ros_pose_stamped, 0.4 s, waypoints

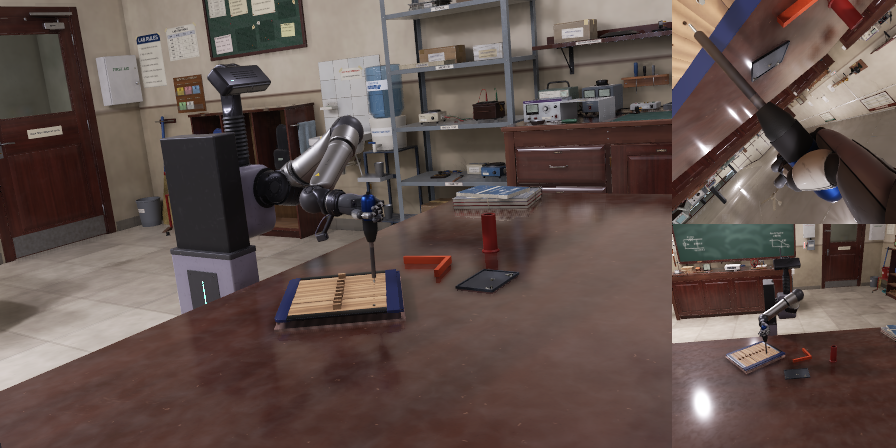R -190 -657 198, -59 -80 -11, 81 -59 -3, 0, tips 12 50 97, 18 40 99, 4 30 99, -9 39 96. Base. Camera -1496 -1586 526, 76 61 -20, 60 -79 -11
pose: {position: {x: -0.1896, y: -0.6567, z: 0.1982}, orientation: {x: 0.659, y: 0.346, z: -0.601, w: 0.291}}
gripper: {position: 0.0000}
thumb: {thumb_x: 0.0120, thumb_y: 0.0495, thumb_z: 0.0970}
index: {index_x: 0.0176, index_y: 0.0399, index_z: 0.0991}
middle: {middle_x: 0.0043, middle_y: 0.0304, middle_z: 0.0995}
ring: {ring_x: -0.0089, ring_y: 0.0392, ring_z: 0.0956}
base: {forward: 0.0000, left: 0.0000, turn_left: 0.000}

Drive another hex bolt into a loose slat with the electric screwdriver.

pose: {position: {x: -0.1882, y: -0.6457, z: 0.2015}, orientation: {x: 0.646, y: 0.329, z: -0.615, w: 0.309}}
thumb: {thumb_x: 0.0218, thumb_y: 0.0632, thumb_z: 0.0902}
index: {index_x: 0.0168, index_y: 0.0399, index_z: 0.1002}
middle: {middle_x: 0.0043, middle_y: 0.0273, middle_z: 0.0979}
ring: {ring_x: -0.0088, ring_y: 0.0380, ring_z: 0.0961}
base: {forward: -0.0001, left: 0.0000, turn_left: 0.000}
